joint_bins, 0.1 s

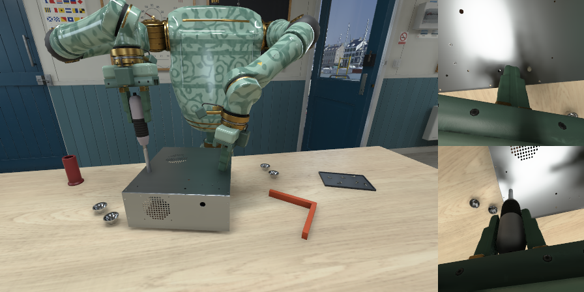R joints 78 51 -73 108 -138 115 28, 461 -245 256, 4 4 -100, 20 98 4, 31. L joints 92 -1 -121 62 133 -65 133, 489 -41 119, -10 -19 -98, -87 49 0, 0. Torso joints 370. Base. Camera 981 -118 364, -93 12 -35, 14 99 -1

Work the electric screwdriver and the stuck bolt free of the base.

128 128 128 128 128 128 128 49 128 128 128 128 128 128 128 1 128 128 128 128
